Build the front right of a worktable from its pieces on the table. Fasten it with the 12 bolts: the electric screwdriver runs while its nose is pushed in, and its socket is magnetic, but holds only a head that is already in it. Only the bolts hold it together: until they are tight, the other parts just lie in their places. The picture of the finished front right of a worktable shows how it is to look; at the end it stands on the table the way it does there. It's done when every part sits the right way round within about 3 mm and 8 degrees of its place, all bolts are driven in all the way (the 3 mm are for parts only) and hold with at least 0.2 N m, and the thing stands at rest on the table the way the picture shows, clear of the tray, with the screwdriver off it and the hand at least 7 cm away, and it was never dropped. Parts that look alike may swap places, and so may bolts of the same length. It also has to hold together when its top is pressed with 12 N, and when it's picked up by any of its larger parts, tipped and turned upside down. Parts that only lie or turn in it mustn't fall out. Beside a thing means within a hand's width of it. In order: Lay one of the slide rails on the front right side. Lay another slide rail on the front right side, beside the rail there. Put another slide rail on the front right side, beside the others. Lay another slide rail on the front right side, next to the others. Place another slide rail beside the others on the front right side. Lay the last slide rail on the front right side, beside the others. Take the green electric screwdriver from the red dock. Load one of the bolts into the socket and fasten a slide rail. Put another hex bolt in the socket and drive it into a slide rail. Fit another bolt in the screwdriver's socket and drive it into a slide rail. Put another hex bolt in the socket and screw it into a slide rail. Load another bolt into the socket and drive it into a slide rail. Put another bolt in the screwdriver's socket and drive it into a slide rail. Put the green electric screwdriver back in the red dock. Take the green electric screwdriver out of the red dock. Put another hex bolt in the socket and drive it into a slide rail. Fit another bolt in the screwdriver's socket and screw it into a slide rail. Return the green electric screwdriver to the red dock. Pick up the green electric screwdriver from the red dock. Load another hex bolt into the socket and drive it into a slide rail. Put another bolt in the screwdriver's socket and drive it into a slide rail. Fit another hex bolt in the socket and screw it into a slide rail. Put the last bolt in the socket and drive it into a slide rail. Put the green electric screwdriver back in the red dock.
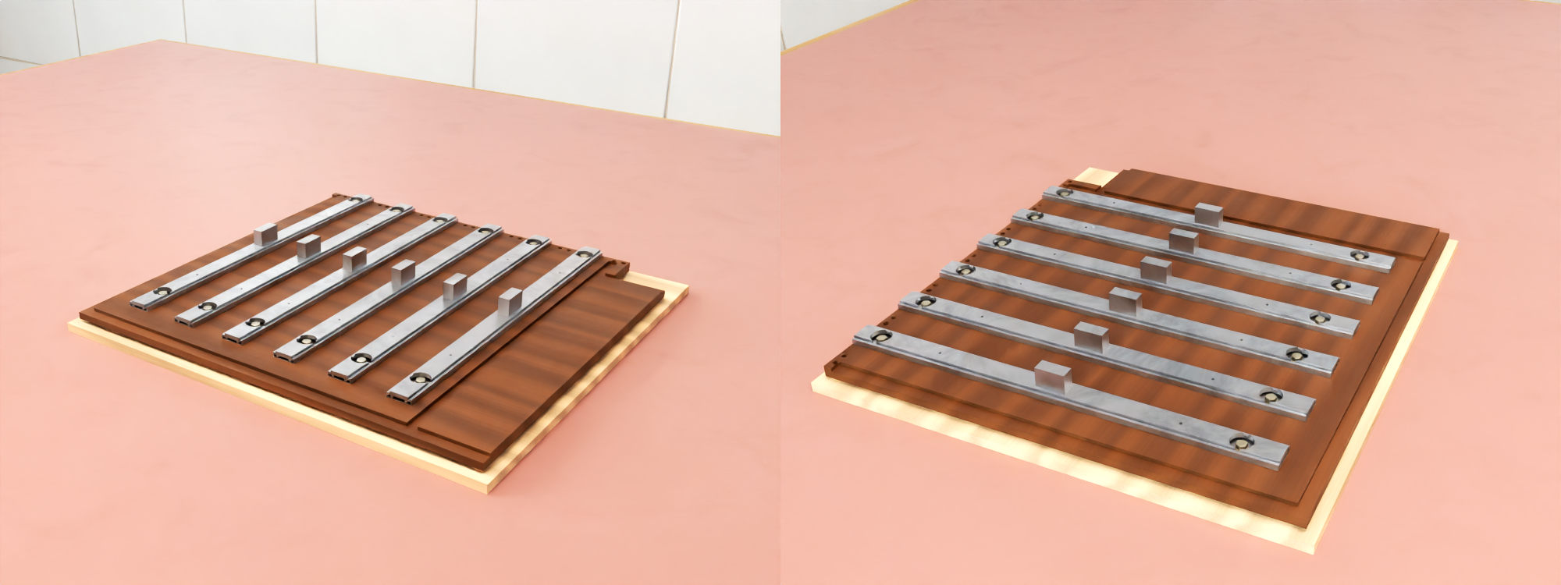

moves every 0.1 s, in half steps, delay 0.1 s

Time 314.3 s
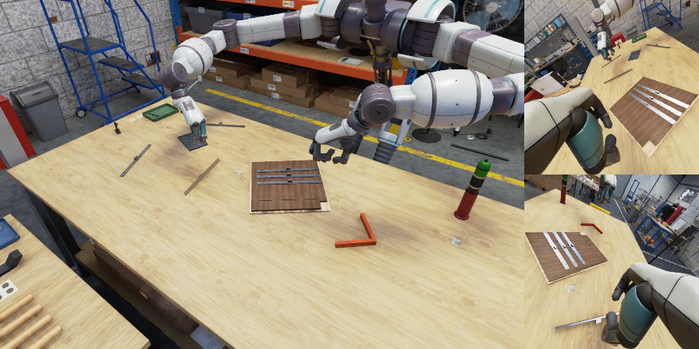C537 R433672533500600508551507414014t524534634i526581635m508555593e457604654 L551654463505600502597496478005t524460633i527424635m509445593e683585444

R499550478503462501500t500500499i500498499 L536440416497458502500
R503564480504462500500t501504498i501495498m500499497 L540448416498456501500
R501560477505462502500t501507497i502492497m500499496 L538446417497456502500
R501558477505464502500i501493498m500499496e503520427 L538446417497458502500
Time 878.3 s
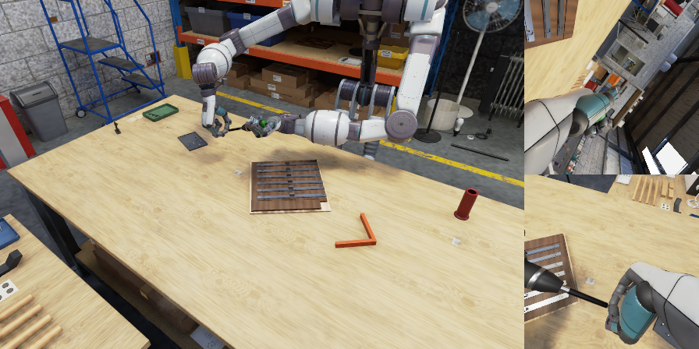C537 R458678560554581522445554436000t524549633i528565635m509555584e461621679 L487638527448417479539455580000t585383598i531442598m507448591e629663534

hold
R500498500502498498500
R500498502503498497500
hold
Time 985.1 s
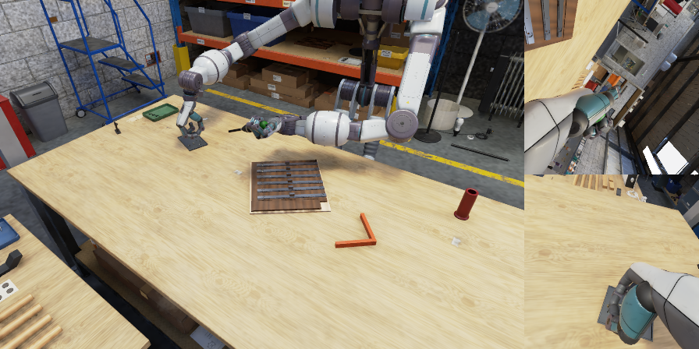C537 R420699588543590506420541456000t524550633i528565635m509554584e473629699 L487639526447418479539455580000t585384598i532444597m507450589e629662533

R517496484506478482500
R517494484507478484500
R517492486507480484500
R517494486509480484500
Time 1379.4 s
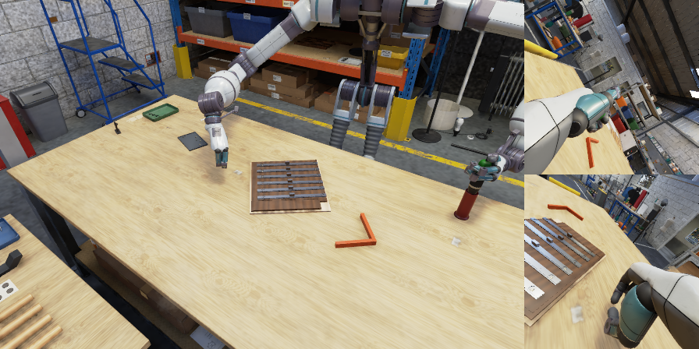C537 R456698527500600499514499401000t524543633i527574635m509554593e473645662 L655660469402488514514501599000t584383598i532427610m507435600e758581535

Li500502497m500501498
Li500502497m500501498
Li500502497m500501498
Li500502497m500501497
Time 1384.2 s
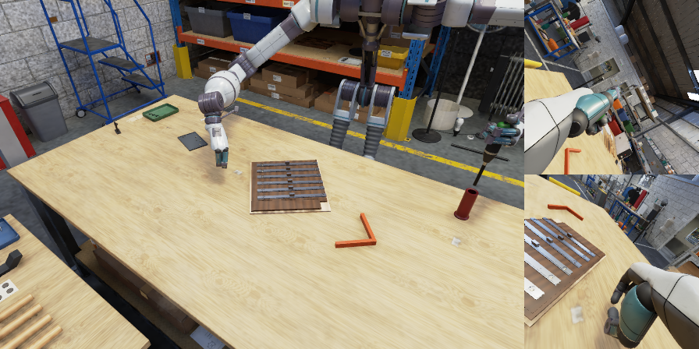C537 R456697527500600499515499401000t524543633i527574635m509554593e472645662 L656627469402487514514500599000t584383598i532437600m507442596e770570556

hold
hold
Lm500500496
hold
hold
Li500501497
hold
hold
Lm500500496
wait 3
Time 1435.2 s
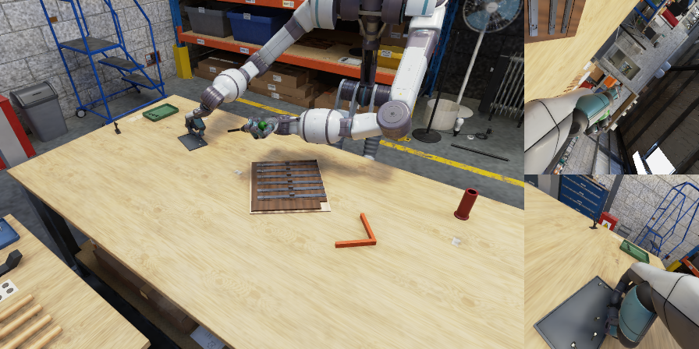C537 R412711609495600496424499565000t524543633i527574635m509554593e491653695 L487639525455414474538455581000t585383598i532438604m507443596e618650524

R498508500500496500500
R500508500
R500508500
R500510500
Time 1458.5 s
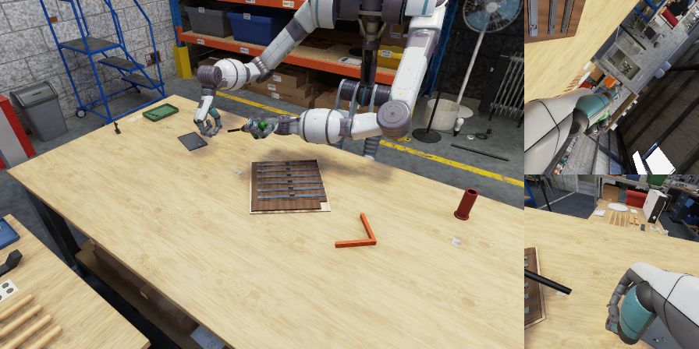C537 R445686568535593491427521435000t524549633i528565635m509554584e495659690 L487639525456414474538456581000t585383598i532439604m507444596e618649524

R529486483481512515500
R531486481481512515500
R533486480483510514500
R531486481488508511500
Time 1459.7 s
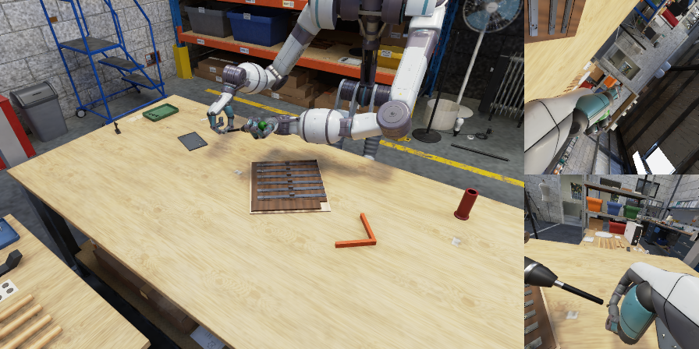C537 R455680560517593468418495443000t524549633i528565635m509554584e513670691 L487639525456414474538455581000t585383598i532439604m507444596e618649524

hold
hold
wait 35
R503496497502498498500
R505492497503498497500
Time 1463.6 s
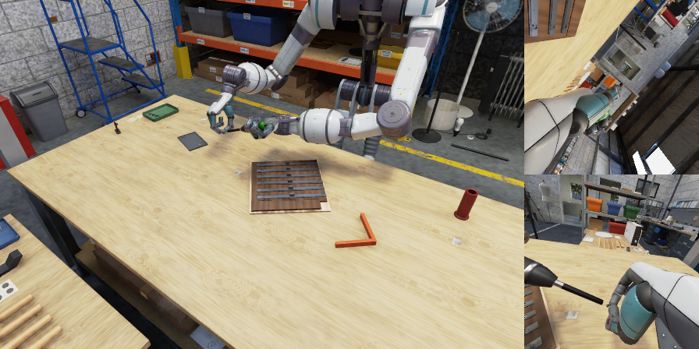C537 R456680560517593468418496443000t524549633i528565635m509554584e513670691 L487639525456414474538455581000t585383598i532439604m507444596e618649524

R503492497505498497500
R500494498505496497500
R498496498505496495500
R500496500505498495500
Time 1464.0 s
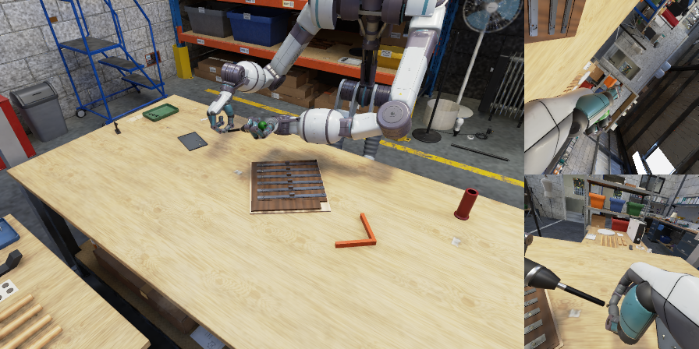C537 R456678559520594472419500441000t524549633i528565635m509554584e509669690 L487639525456414474538455581000t585383598i532439604m507444596e618649524

R500498500503498497500
R500500500503496497500
hold
hold
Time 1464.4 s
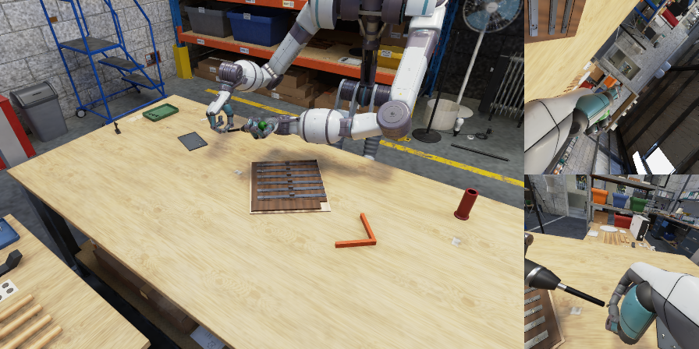C537 R456678559523594475420504440000t524549633i528565635m509554584e506667689 L487639525456414474538455581000t585383598i532439604m507444596e618649524

hold
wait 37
R502498500500502500500
R504496499497502503500
R506496499495504505500
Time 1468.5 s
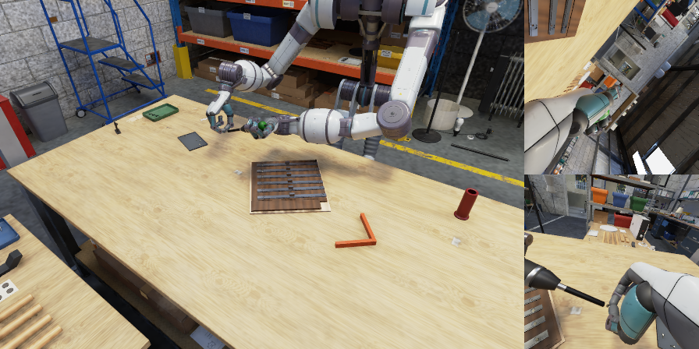C537 R456678559523594475420503440000t524549633i528565635m509554584e506667688 L487639525456414474538455581000t585383598i532439604m507444596e618649524

R506498499495504505500
R505498497495502503500
R503498497498500500500
R502498500
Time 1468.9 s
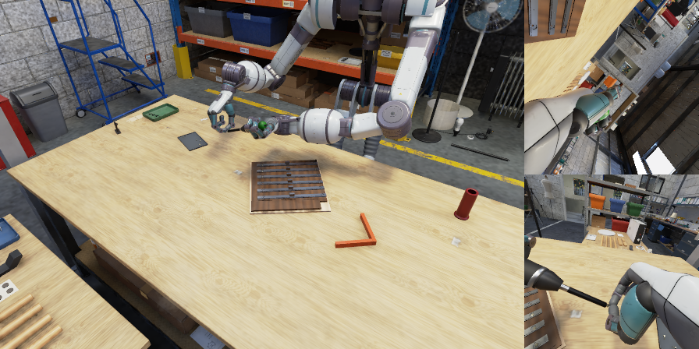C537 R457678558520594471419499442000t524549633i528565635m509554584e509669689 L487639525456414474538455581000t585383598i532439604m507444596e618649524

R502498500503498497500
R502498498
R500496498503498497500
hold
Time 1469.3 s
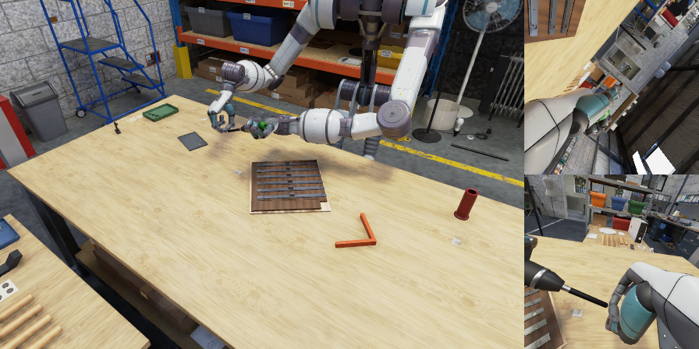C537 R458677558521594473419501441000t524549633i528565635m509554584e508668688 L487639525456414474538455581000t585383598i532439604m507444596e618649524

R500498500503498497500
hold
R500498498503498497500
R500500500
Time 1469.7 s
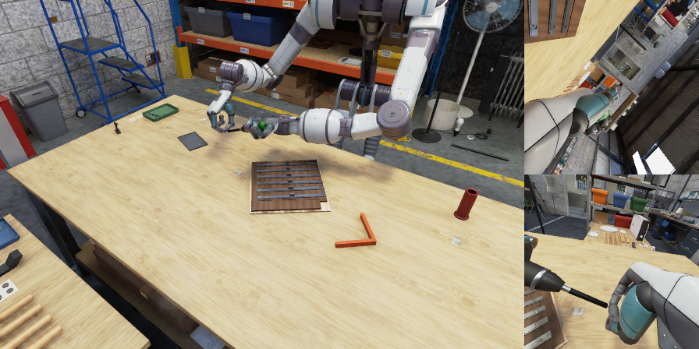C537 R458677558523594475420504440000t524549633i528565636m509554584e506667688 L487639525455414474538455581000t585383598i532439604m507444596e618649524

R498498500503498497500
hold
R500498498502498498500
R502502498
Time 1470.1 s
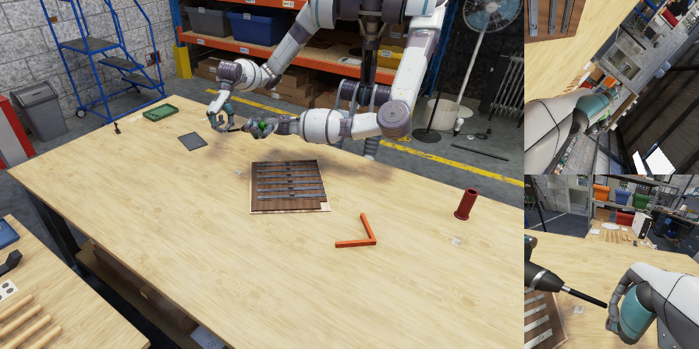C537 R458677558525594477421507439000t524549633i528565636m509554584e504666687 L487639525456414474538455581000t585383598i532439604m507444596e618649524

R500500498502500500500
R500500500 Li500501497
hold
hold
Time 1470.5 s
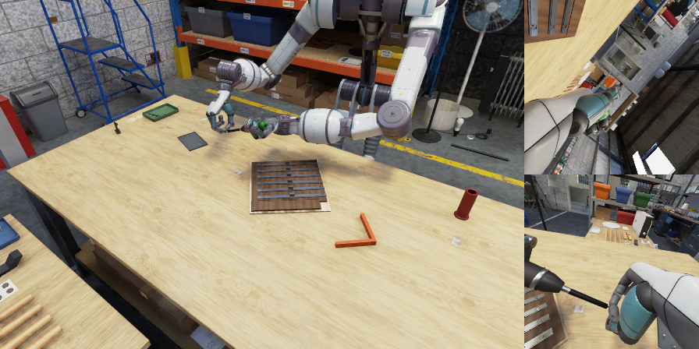C537 R457677558526594478421508439000t524549633i528565636m509554584e503666686 L487639525456414474538455581000t585383598i532439604m507444596e618649524

hold
hold
hold
R502500502
hold
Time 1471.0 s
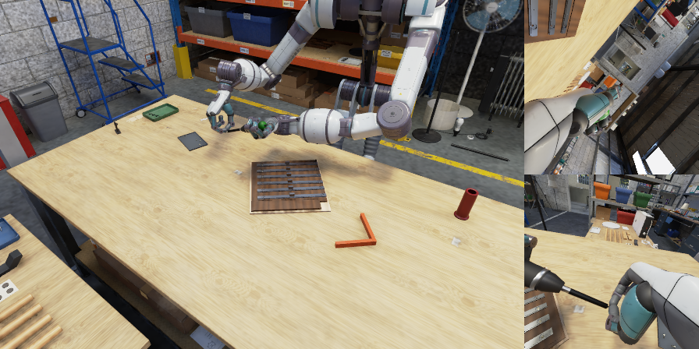C537 R458677558526594478421508439000t524549633i528565636m509554584e503666686 L487639525455414474538455581000t585383598i532439604m507444596e618649524

R502498500
R502498500
hold
R498502500
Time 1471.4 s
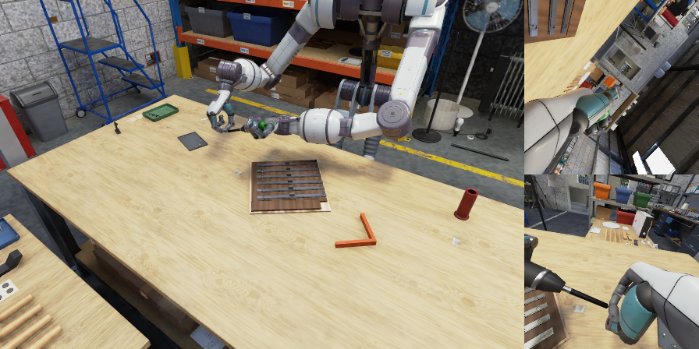C537 R458677558526594478421508439000t524549633i528565636m509554584e503666686 L487639525455414474538455581000t585383598i532439604m507444596e618649524

R497502503 Lm500500497
R495504505
R493504508
R492508508
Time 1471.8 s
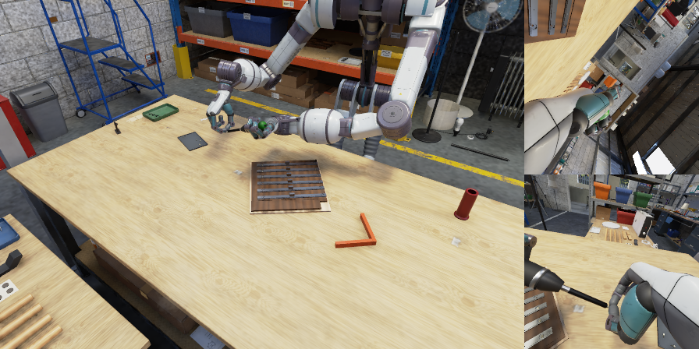C537 R457677558526594478421508439000t524549633i528565636m509554584e503666686 L487639525455414474538455581000t585383598i532439604m507444596e618649524

R492506508
hold
R498500500
hold
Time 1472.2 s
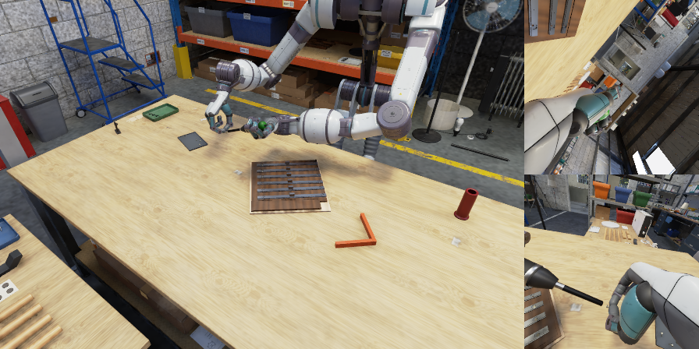C537 R456679560526594478421508439000t524549633i528565636m509554584e504666688 L487639525455414474538455581000t585383598i532439604m507444596e618649524

hold
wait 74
R502498500502498498500
R505496495507494494500
R505494493510492492500
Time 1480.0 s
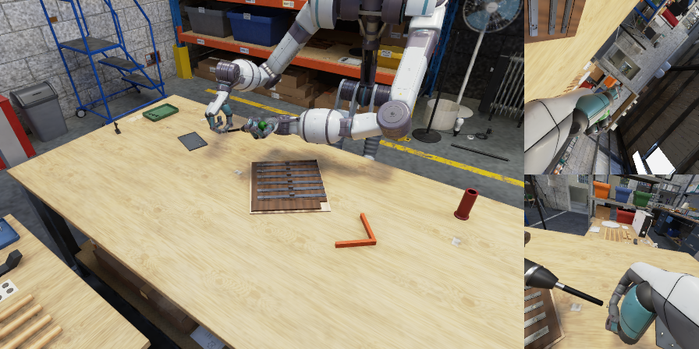C537 R456679560527594479422508438000t524549633i528565636m509554584e503666687 L487639525456414474538455581000t585383598i532439604m507444596e618649524

R501496496512492491500
R500498498514492489500
R500500500514492489500
R498498500512494491500
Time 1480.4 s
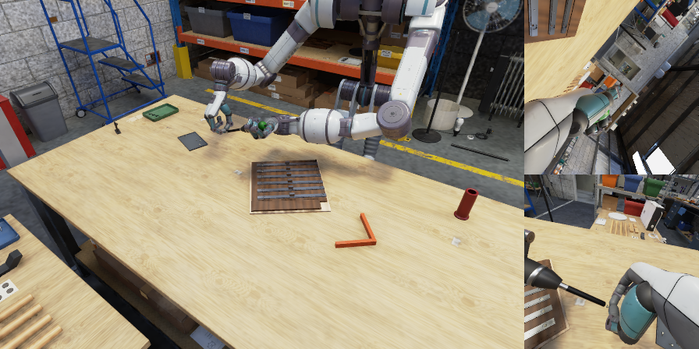C537 R457678559534593489426519435000t524549633i528565636m509554584e496662683 L487639525456414474538455581000t585383598i531439604m507444596e618649524

R500498500510494492500
R500498498508494492500
hold
hold
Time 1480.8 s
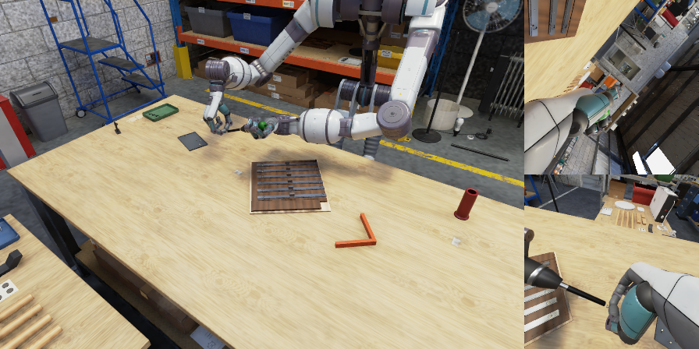C537 R457678559540592498431529434000t524549633i528565636m509554584e491659679 L487639525456414474538455581000t585383598i531439604m507444596e618649524

R500500502
hold
hold
hold
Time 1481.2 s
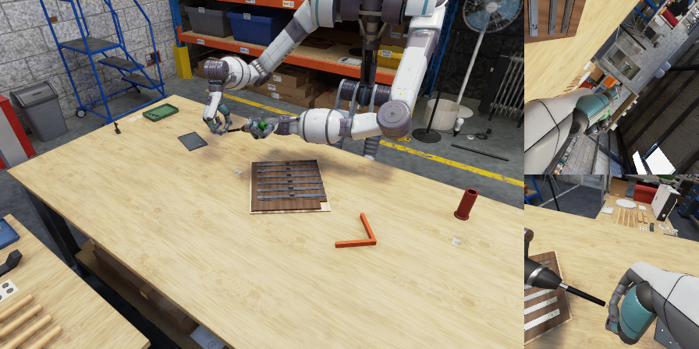C537 R457678559541591499431530434000t524549633i528565636m509554584e491659679 L487639525456414474538455581000t585383598i531439604m507444596e618649524

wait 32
R502498500498500500500
R502496500495502503500
R504494499493504506500
R505494497493506506500
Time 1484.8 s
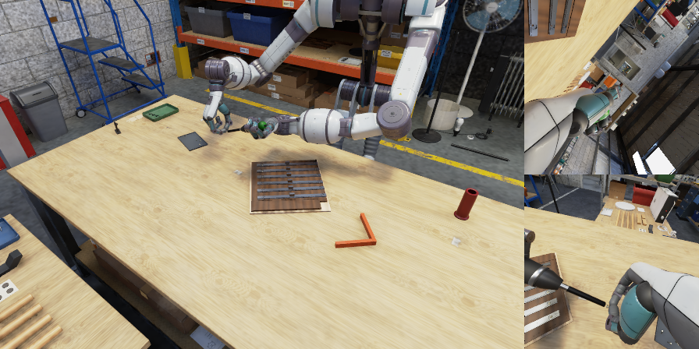C537 R457677559539592496430527434000t524549633i528565636m509554584e491659680 L487639525455414474538455581000t585383598i531439604m507444596e618649524

R503494497493504506500
R503496497
R502498498500500500500
R502498498
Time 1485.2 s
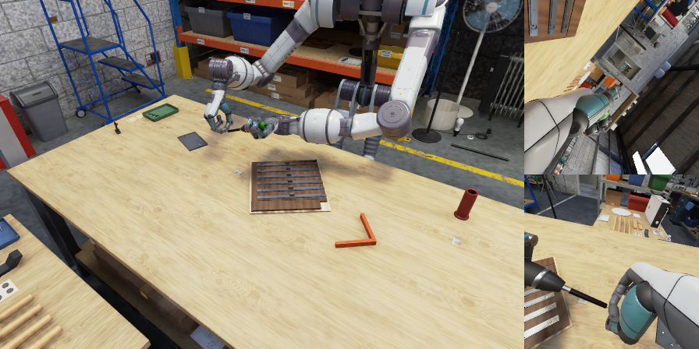C537 R458676558536593492428522434000t524549633i528565636m509554584e494661681 L487639525456414474538455581000t585383598i532439604m507444596e618649524

R502498500503498497500
R502500500
R500500500503498497500
R500500500
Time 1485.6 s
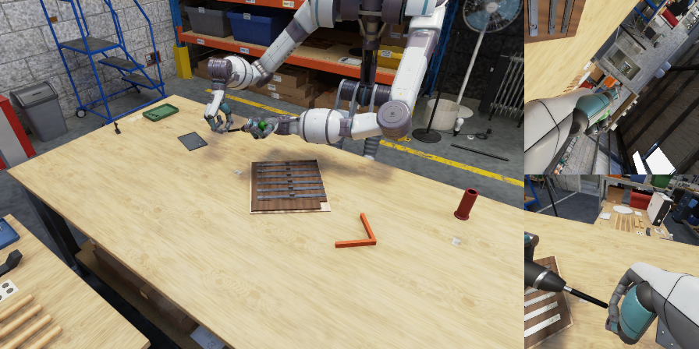C537 R458676558538592494429525434000t524549633i528565636m509554584e493660680 L487639525455414474538455581000t585383598i531439604m507444596e618649524

R500496500503498497500
R500498500
R500498498504498499500
R502500498503498497500
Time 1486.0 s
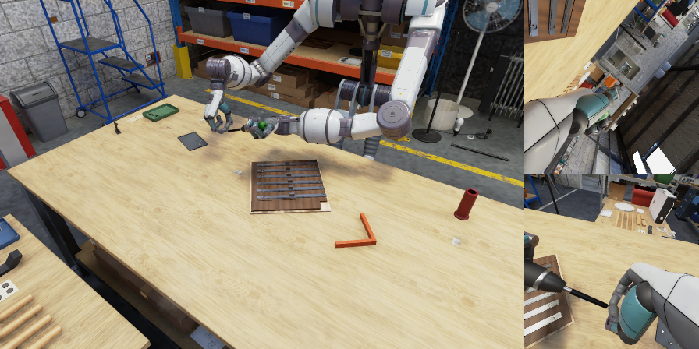C537 R458676558540592496430528434000t524549633i528565636m509554584e491660679 L487639525455414474538455581000t585383598i531439604m507444596e618649524

R502498498503498497500
hold
R500500500502498498500
hold
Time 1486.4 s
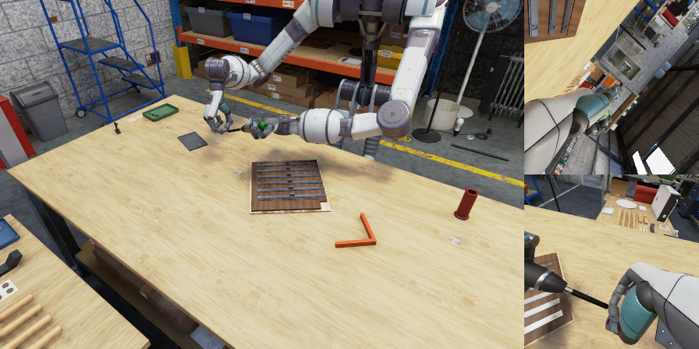C537 R458676558541591499432530434000t524549633i528565636m509554584e490659677 L487639525455414474538455581000t585383598i531439604m507444596e618649524

hold
hold
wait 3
R502498500
hold
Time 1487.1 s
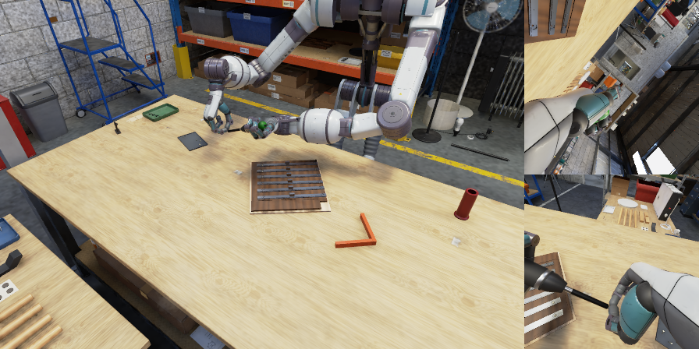C537 R458676558542591500432531433000t524549633i528565636m509554584e489659677 L487639525455414474538455581000t585383598i531439604m507444596e618649524

hold
R502500500
hold
hold
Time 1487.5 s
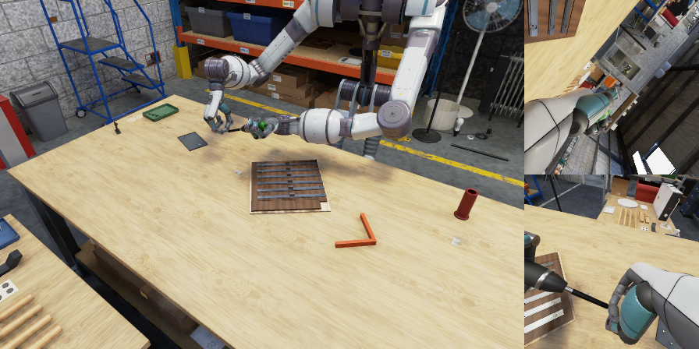C537 R458676558542591500432531433000t524549633i528565636m509554584e489659677 L487639525455414474538455581000t585383598i531439604m507444596e618649523

R498502500
R496504501
R495504505 Li500501497
R493504508
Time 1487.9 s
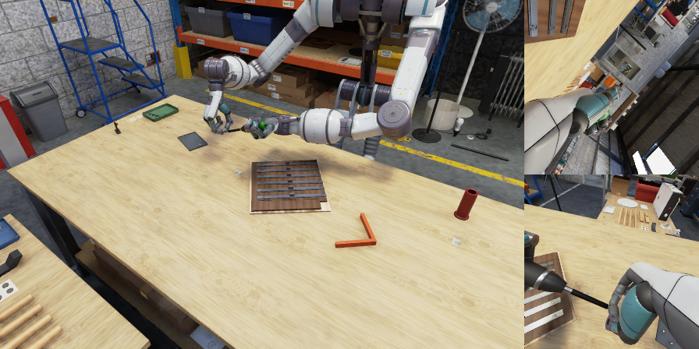C537 R458676558542591500432531433000t524549633i528565636m509554584e490659677 L487639525455414474538455581000t585383598i531439604m507444596e618649523

R492504508
R491504506
R495502503
hold
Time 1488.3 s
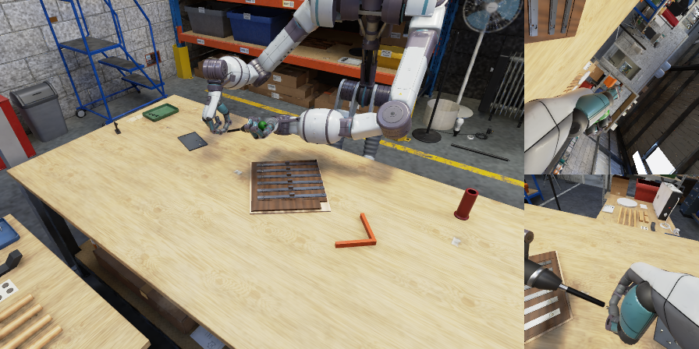C537 R456677559542591500432531433000t524549633i528565636m509554584e490658678 L487639525455414474538455581000t585383598i531439604m507444596e618649524

hold
hold
hold
hold
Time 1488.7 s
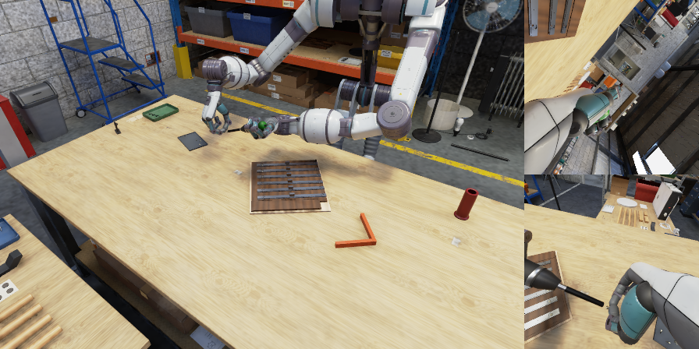C537 R456677559542591500432531433000t524549633i528565636m509554584e490658678 L487639525456414474538455581000t585383598i531439604m507444596e618649524

R500500500
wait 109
R495504505
R488510513
R482514518500500502500
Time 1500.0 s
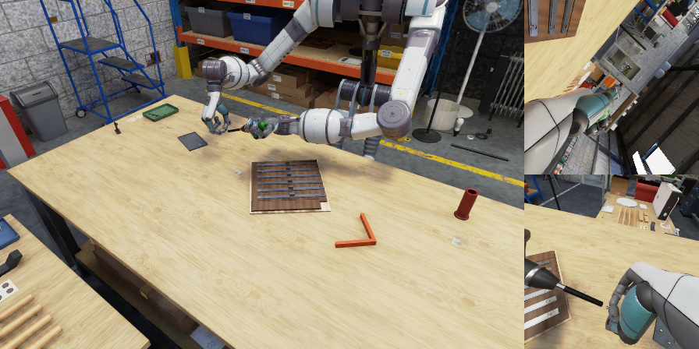C537 R455678560542591500432531433000t524549633i528565636m509554584e490658679 L487639525456414474538455581000t585383598i531439604m507444596e618649524

R480518521499498504500
R480524521497498507500
R480528521496496511500
R482530518497496513500
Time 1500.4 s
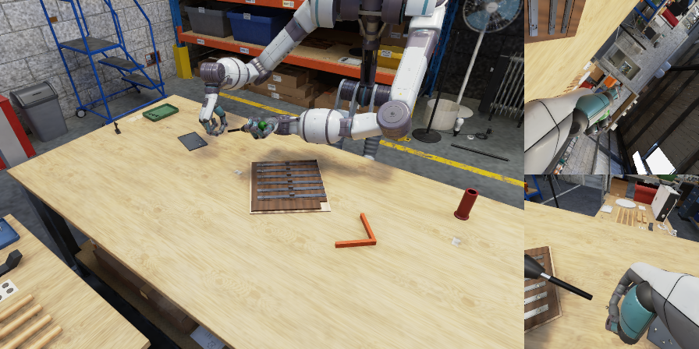C537 R451682564538592499432528432000t524549633i528565636m509554584e491658683 L487639525455414474538455581000t585383598i531439604m507444596e618649524

R483530514497496515500i501497499
R483530514497496515500
R483530514497496515500
R485530514497496515500t501503498
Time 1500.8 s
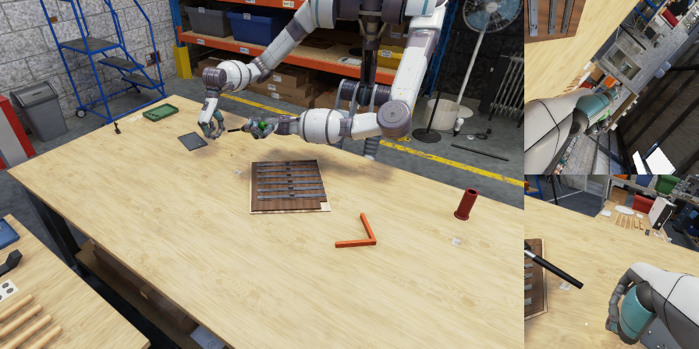C537 R446689568529596499432519429000t524549633i528565636m509554584e494658688 L487639525455414474538455581000t585383598i531439604m507444596e618649524

R485530516497496515500t501503499
R485532518497496513500
R485532518497496513500
R485532516497496515500
